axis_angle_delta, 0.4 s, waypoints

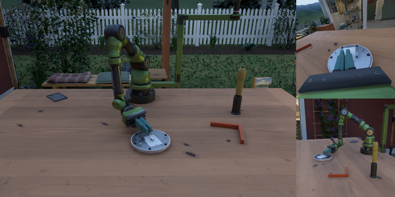R 450 36 50, 79 58 -20, 58 -81 -5, 6. Camera 1311 31 539, -92 1 -38, 1 100 0

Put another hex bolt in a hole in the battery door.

position: 0.2 0.0 -0.4; gripper: 0.4
